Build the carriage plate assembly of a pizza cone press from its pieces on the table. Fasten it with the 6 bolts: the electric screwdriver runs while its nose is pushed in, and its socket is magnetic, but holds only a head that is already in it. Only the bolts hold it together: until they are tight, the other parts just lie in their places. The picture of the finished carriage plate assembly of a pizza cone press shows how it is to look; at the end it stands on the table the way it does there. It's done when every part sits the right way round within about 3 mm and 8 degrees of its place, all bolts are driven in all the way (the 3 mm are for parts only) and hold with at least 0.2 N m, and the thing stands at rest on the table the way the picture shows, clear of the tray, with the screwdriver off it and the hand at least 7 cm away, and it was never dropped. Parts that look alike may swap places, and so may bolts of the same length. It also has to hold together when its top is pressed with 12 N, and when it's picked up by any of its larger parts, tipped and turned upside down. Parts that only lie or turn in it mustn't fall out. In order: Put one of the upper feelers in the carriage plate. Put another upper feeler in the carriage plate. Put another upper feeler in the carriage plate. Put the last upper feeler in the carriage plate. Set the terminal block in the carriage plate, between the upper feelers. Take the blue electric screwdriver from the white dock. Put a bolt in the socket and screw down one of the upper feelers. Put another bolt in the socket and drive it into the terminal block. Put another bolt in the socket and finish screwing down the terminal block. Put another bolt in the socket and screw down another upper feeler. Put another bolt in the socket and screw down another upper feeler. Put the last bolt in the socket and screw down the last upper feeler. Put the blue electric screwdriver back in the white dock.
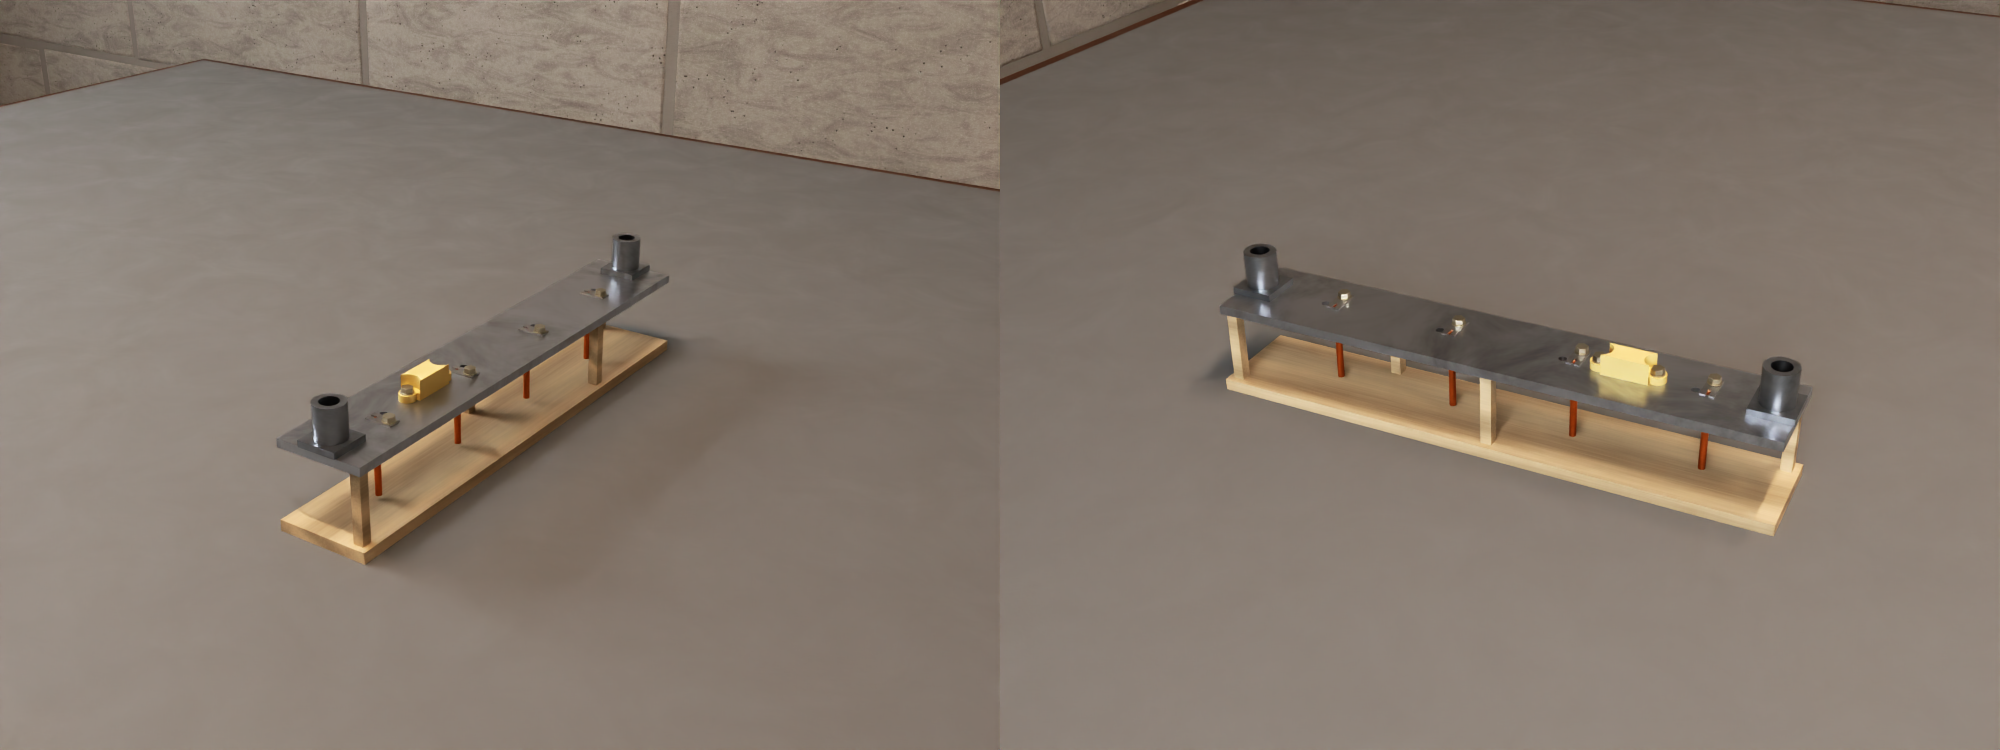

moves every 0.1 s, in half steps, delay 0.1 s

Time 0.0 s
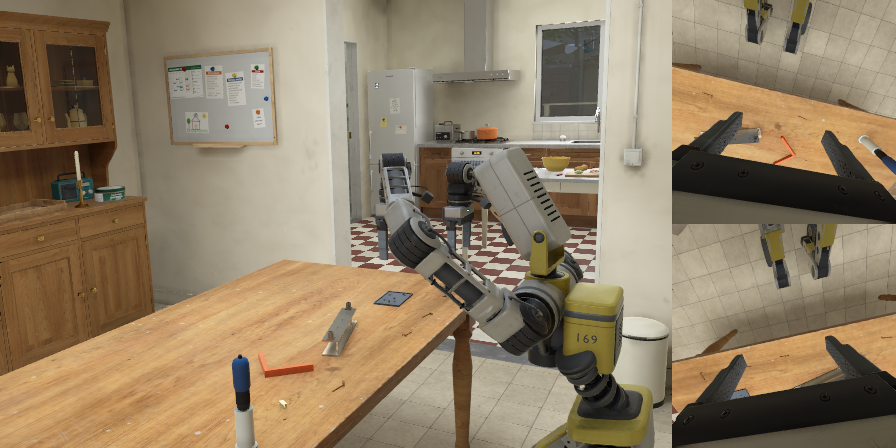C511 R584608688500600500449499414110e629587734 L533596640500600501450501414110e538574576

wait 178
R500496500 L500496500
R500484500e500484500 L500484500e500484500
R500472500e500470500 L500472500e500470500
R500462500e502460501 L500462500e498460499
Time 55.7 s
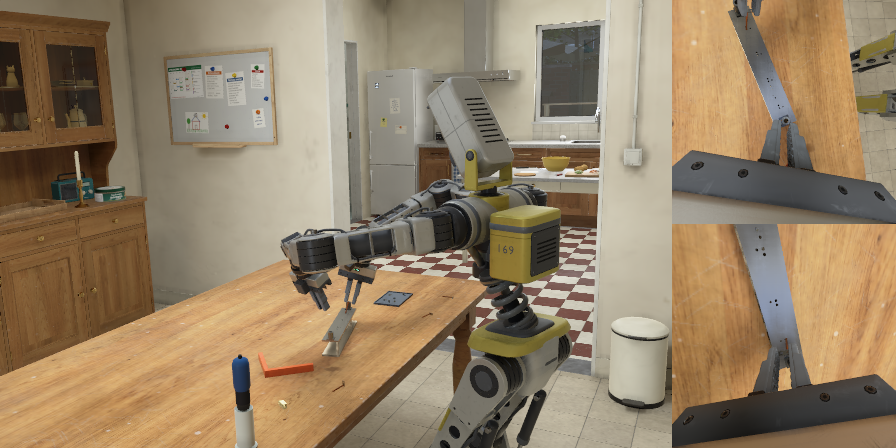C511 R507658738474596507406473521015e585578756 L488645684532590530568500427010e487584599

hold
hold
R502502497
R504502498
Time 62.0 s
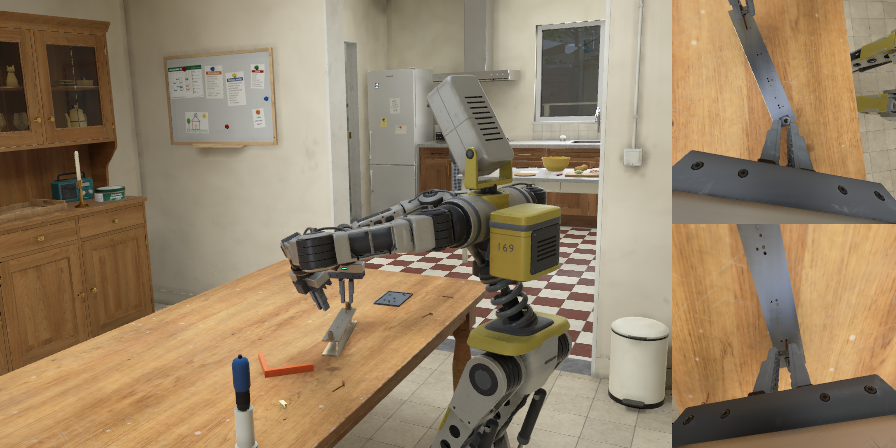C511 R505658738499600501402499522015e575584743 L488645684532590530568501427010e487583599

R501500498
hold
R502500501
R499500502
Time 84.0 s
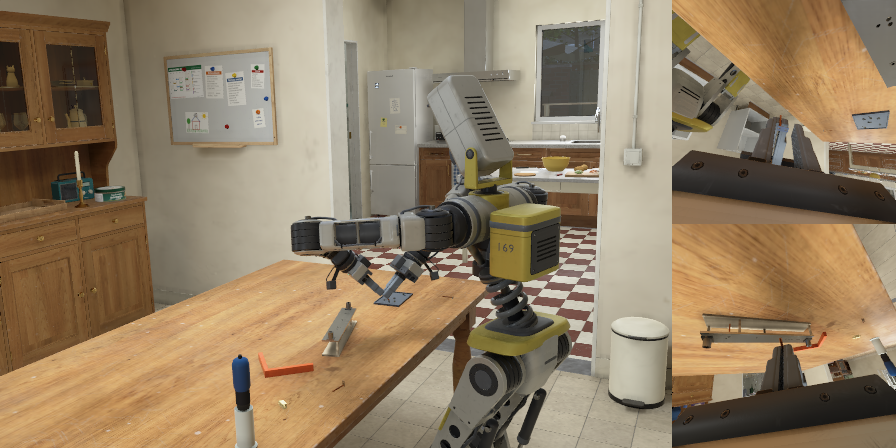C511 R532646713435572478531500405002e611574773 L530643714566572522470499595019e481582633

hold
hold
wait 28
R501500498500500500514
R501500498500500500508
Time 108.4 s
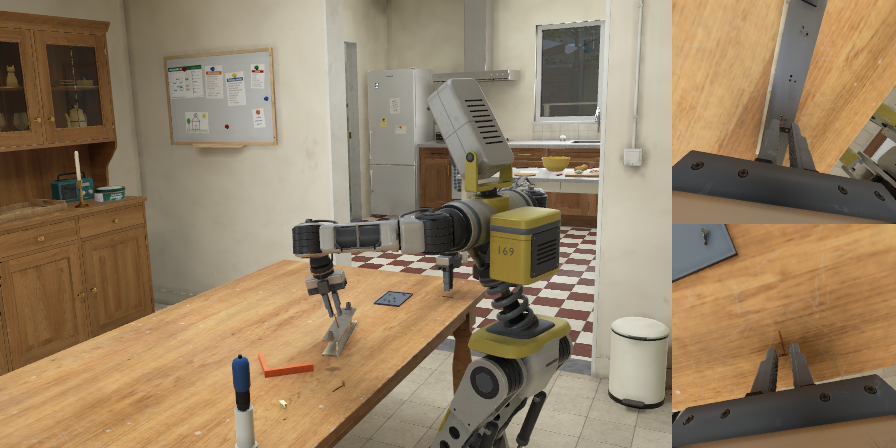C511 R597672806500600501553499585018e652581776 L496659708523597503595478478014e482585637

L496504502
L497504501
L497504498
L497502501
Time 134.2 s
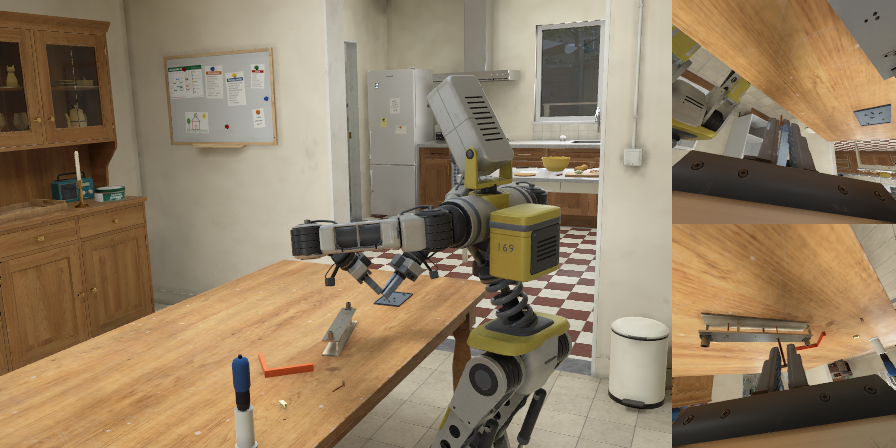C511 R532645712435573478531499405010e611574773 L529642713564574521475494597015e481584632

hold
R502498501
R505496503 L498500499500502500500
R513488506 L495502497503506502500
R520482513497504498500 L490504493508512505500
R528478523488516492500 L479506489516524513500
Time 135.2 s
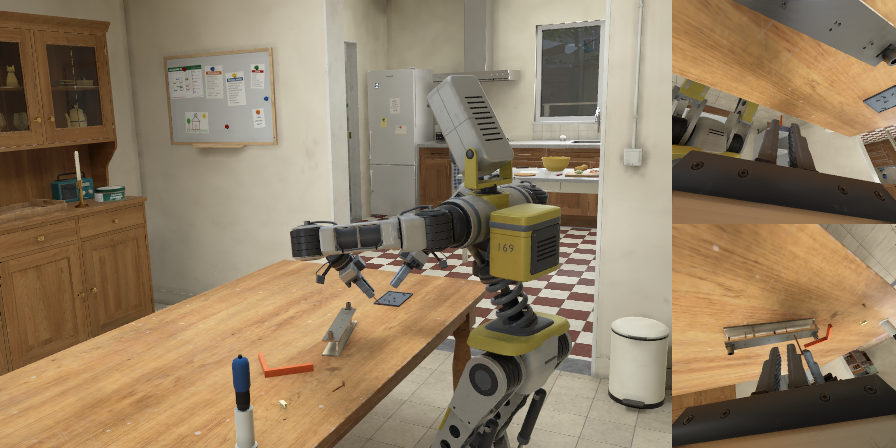C511 R539640719437575479516486402010e624570776 L524643710560579517501479598015e481584630

R538508563453570470500 L447512468534574529500e499492487
R537508564454574468500 L446512470530576527500
R537506564456574469500 L447512471528580527500
R535506563459576471500e545500501 L447510471524582525500
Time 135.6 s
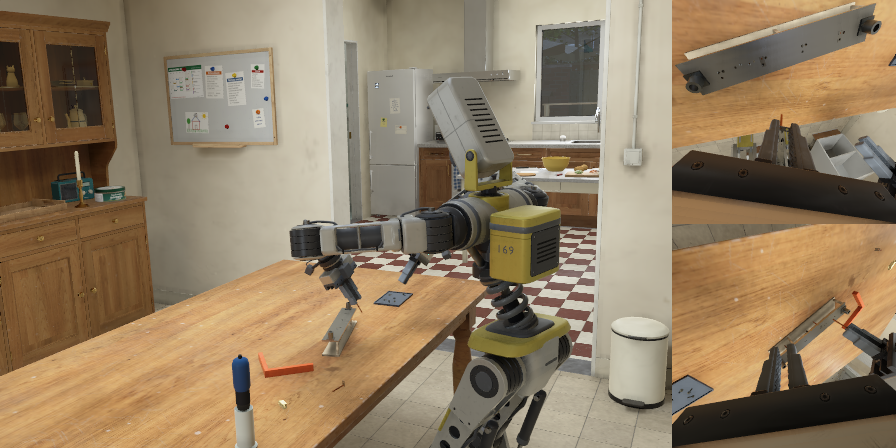C511 R549642734446582482455454423010e636570777 L511647702546588508562462569015e481584627

R535506561461576472500 L447510468522582521500
R533506555467568474500 L447512468519580519500
R529506547474558478500 L452516471515574517500
R518504535483540486500 L461520479511560512500
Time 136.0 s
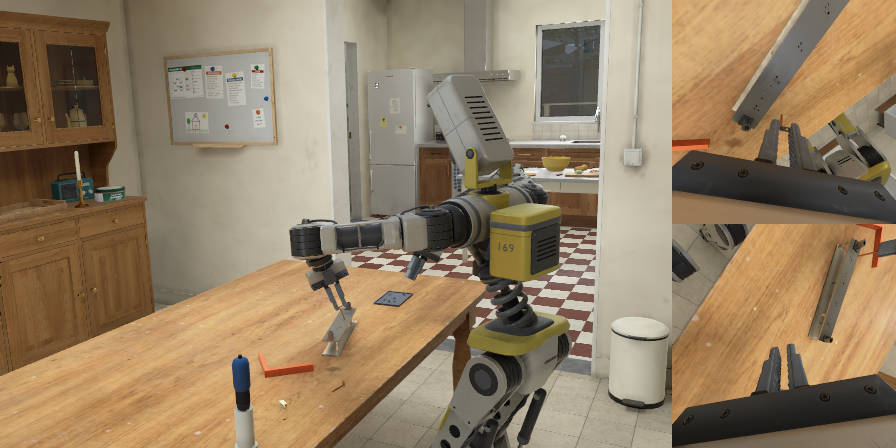C511 R556643747454588485416452475010e646570776 L499649695533595499594468514015e481583625

R510502521491524492500 L473526487506542509500
R503500509496512495500 L484528495502524504500
L494528498501510503500
R500500500 L498522499
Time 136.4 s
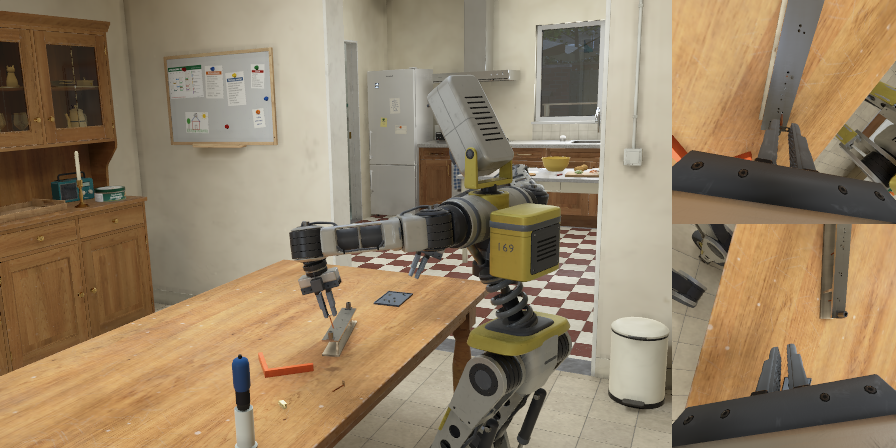C511 R559643752458590486410457498010e648571776 L492654692525597495595474480015e481584625

L500512500
hold
L500502500
hold
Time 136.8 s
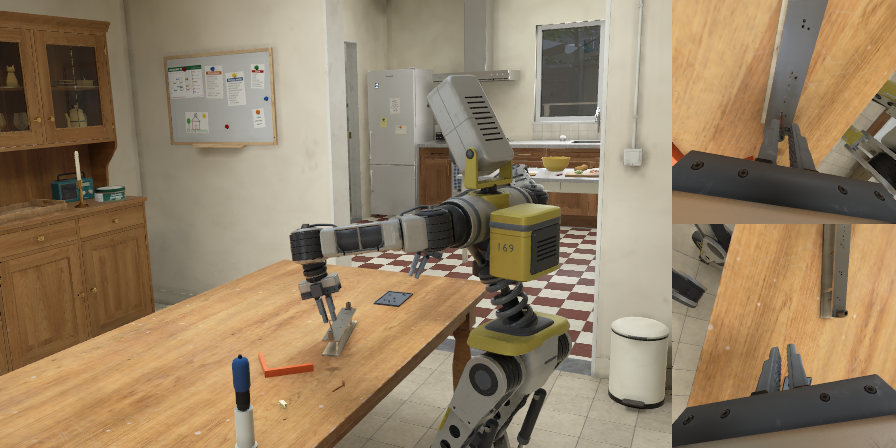C511 R559643752458590487410457498010e648571776 L492657692524597494595475479015e481585626

L500500500
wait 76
L500500500500502500500
L503504499496502500500
L504506498493502500500
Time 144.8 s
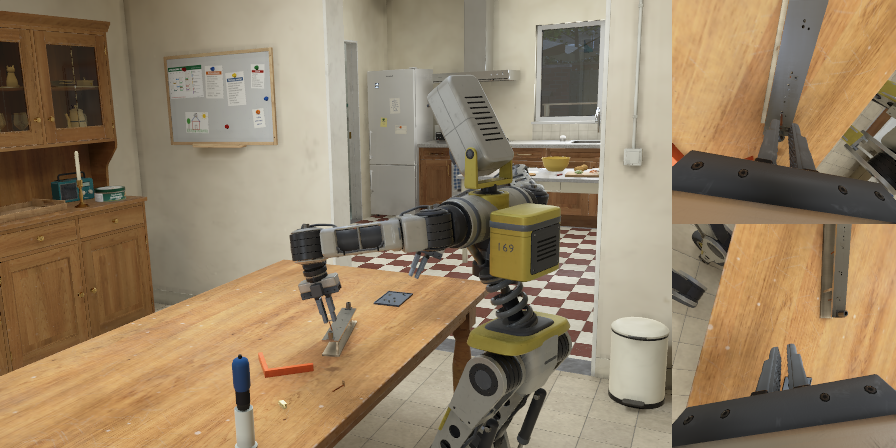C511 R559643752458590487410457498010e648571776 L492657692524597495595475479015e481585626

L501506498
L500504500
hold
hold
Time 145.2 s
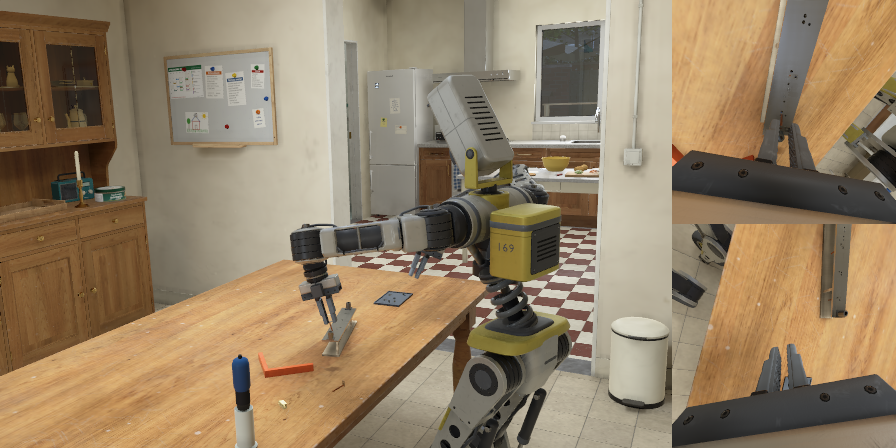C511 R559643752458590487410457498010e648571776 L492658691524597491594474479015e481586628

L500504500
L498504499
L497504501
L496504502500500500500
L498504499
hold
L498500499
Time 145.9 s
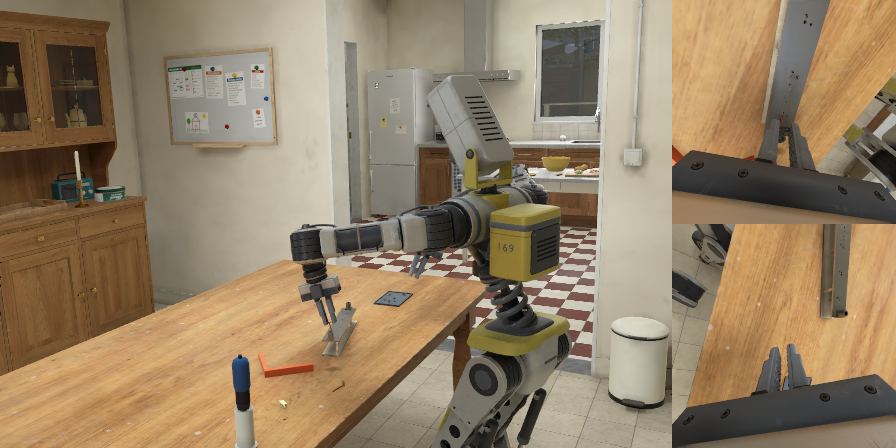C511 R559643752458590487410457498010e648571776 L492659692525596491594474478015e481586628

L499500502
hold
L500500500501500506500
L504500498505500515500
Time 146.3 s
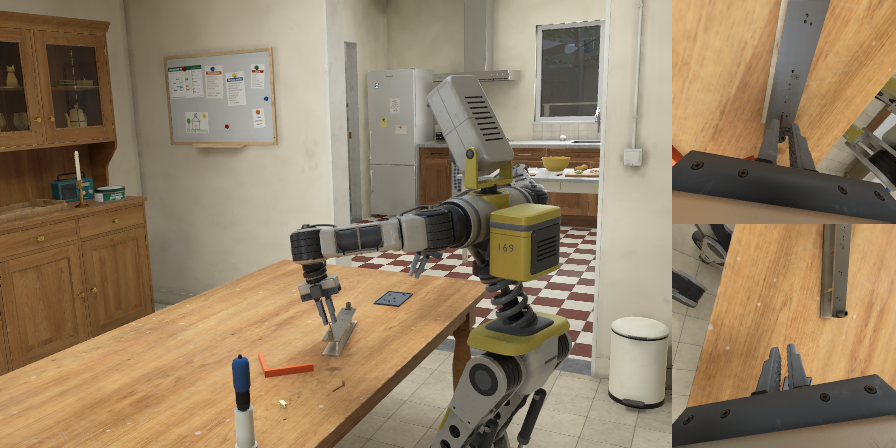C511 R559643752458590487410457498010e648571776 L492659691525596491594474478015e481586628

L508500498505500522500
L510502499505500525500
L510502499505500522500
L508500498504500519500
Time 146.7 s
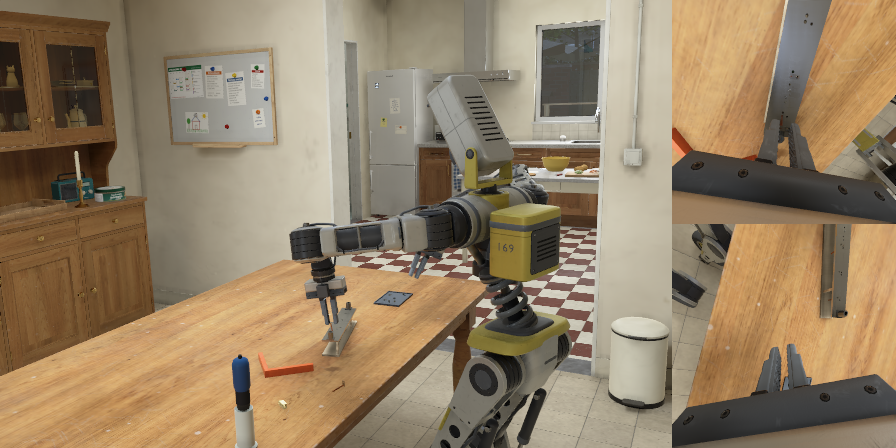C511 R559643752458590487410457498010e648571776 L493659691510599494597489478015e481585626

L507500497503500514500
hold
L501500498500500500500
hold
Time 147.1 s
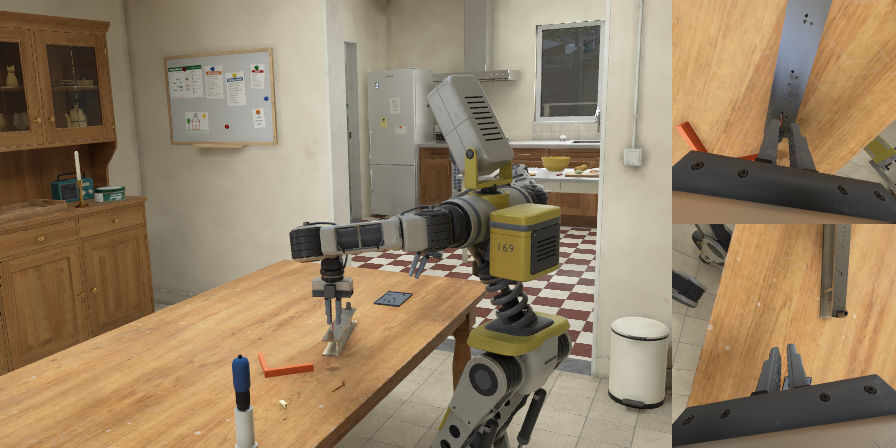C511 R559643752458590487410457498010e648571776 L494659691499600497597500478015e481584625

hold
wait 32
L503502499
L502506501
L502510501
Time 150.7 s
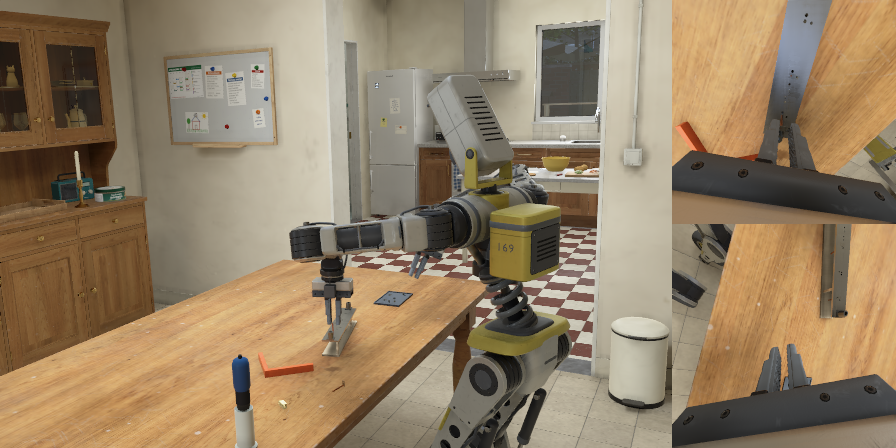C511 R559643752458590487410457498010e648571776 L494659691499600497597500478015e481584625

L501512498
L501512498
L501512498
L502512501
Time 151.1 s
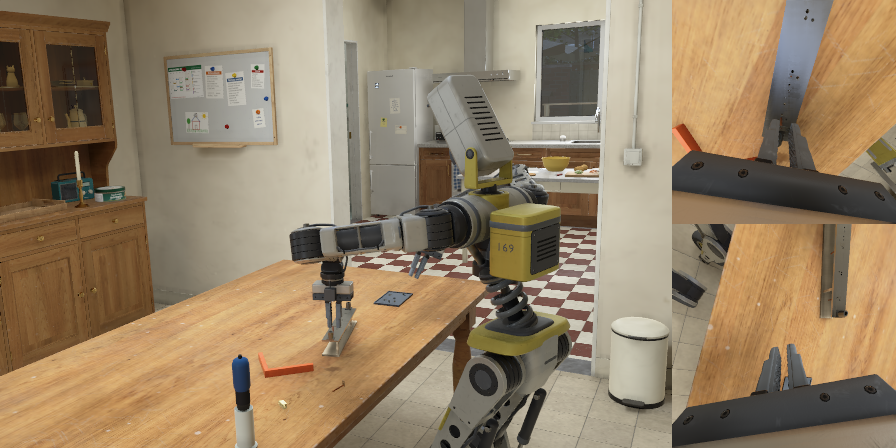C511 R559643752458590487410457498010e648571776 L494661691499600497597500478015e481585625

L502512501
L500512500
L500514500
L500514500
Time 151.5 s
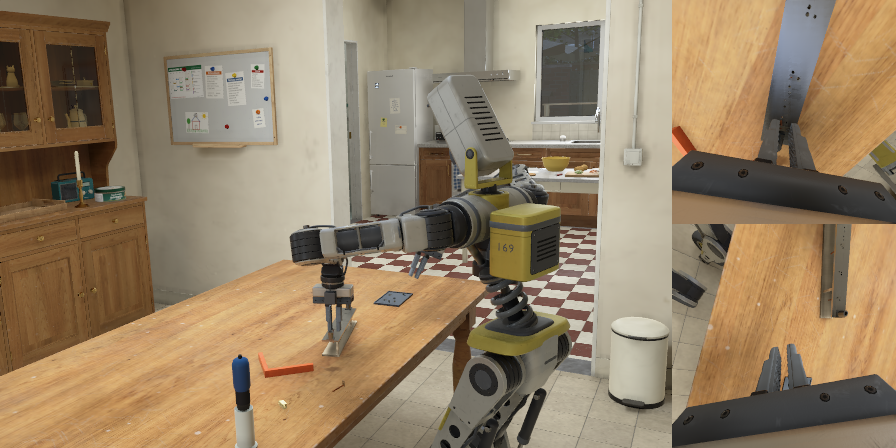C511 R559643752458590487410457498010e648571776 L494664691499600497597500478015e481586626

L500512500
L500510500
L500510500
L500508500
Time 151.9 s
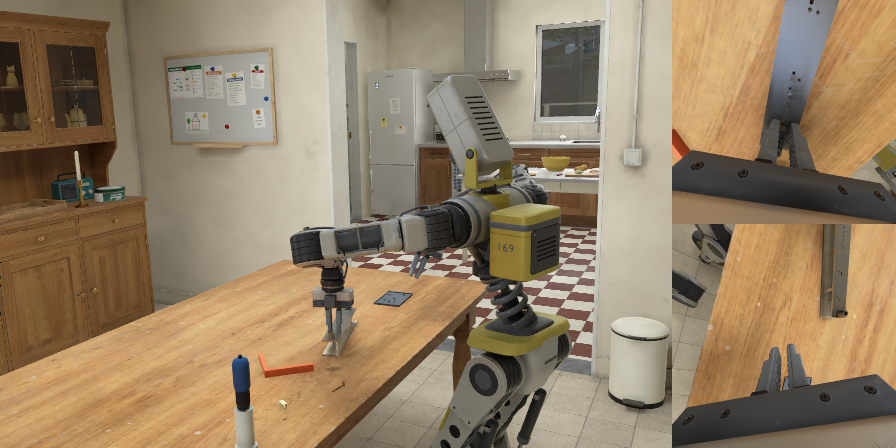C511 R559643752458590487410457498010e648571776 L494667691499600497597500478015e481587626

L500506500
hold
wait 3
L500502500500500500514
L500502500500500500506
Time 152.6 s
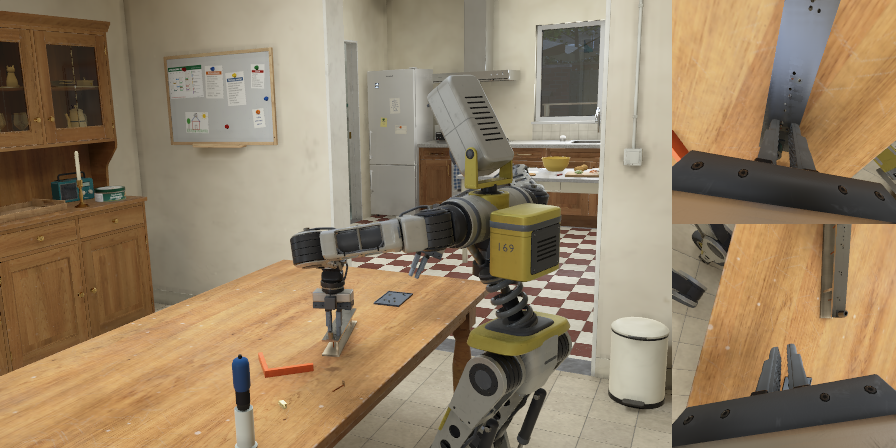C511 R559643752458590487410457498010e648571776 L494668691499600497597500478015e481588627

hold
hold
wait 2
L500500500
L500488500
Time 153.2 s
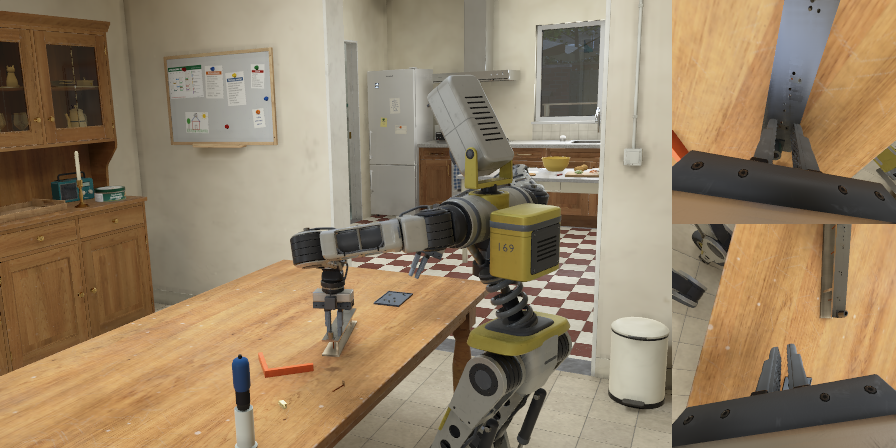C511 R559643752458590487410457498010e648571776 L494668691499600497597500478020e481588627

L500472500
L500466500e498480496
Re500494500 L500472500
L500484500
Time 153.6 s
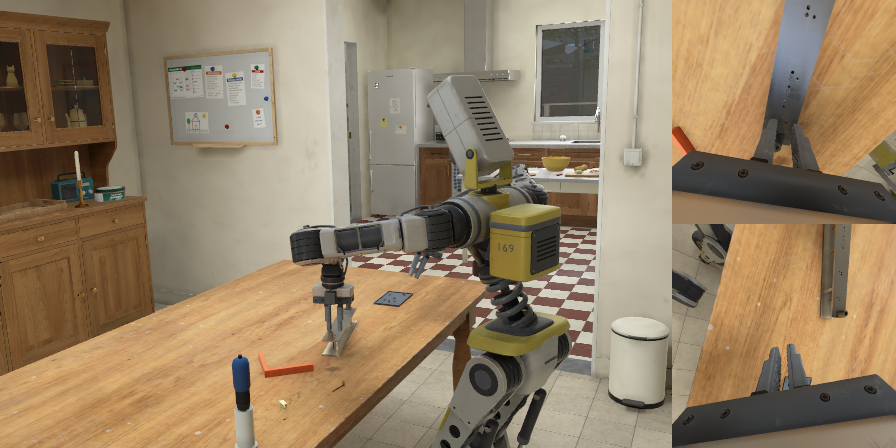C511 R559643752458590487410457498010e648571776 L494664691499600497597500478021e481586626

L500494500
hold
hold
hold
hold
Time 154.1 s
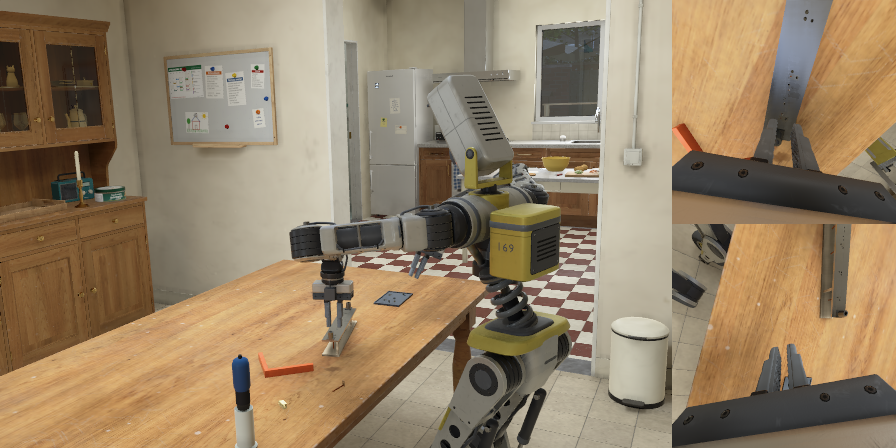C511 R559643752458590487410457498010e648570776 L494661691499600497597500478021e481584626

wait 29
L500498500
L500490500
L500482500
L500476500
L500474500
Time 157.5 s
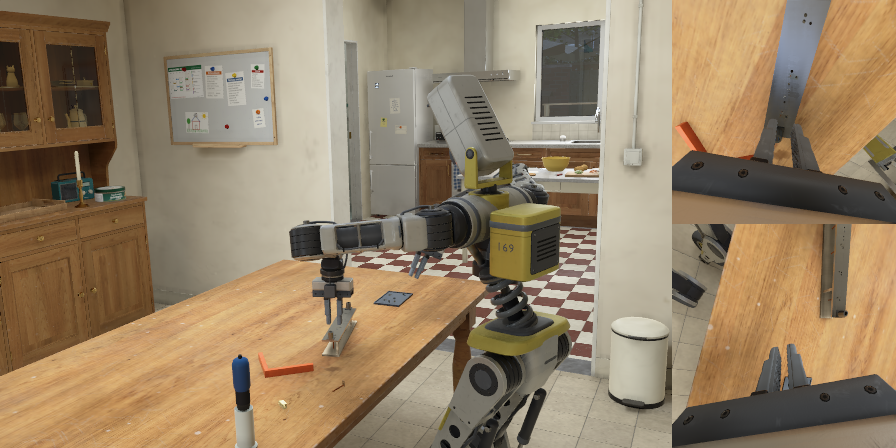C511 R559643752458590487410457498010e648570776 L494659691499600497597500478021e481583625

L500476500
L498482499
L498490499
L500496500
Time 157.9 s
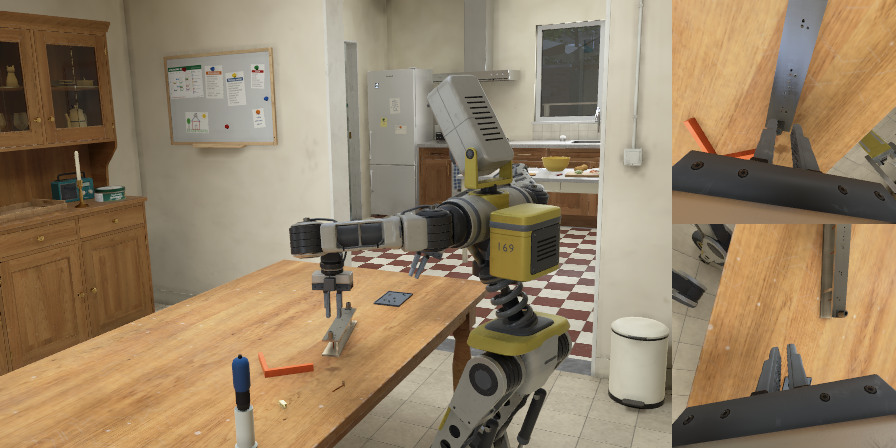C511 R559643752458590487410457498010e648570776 L494654691499600497597500478021e481581624

hold
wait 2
L501500498 B500500503
R492500497500498500500 L498500492500498500500 B500500514
R478500490500494500500 L493500474500494500500 B500500531
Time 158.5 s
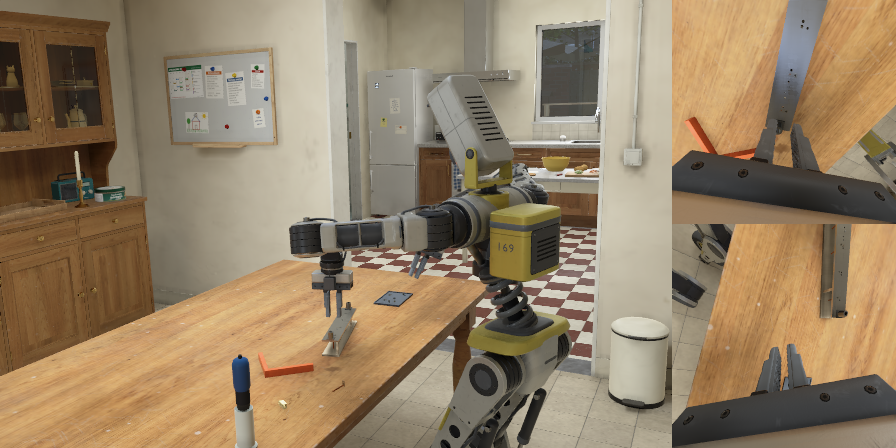C511 R559643752458590487410457498010e648570776 L494653691499600497597500478021e481581624

R464500479500488500500 L486502455500488500500 B500500548
R458500473500486500500 L486502448500486500500 B500500559
R466500475500488500500 L493500455500488500500 B500500562
R481500485 L499500473 B500500559
